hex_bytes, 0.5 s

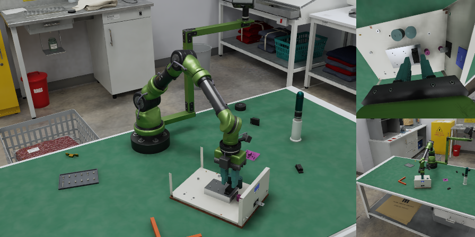R 140 823 1116, 0 100 0, 82 0 -58, 27. Camera 905, -2 46 89, 100 4 0

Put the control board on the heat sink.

7FD7FE7BC800800800923
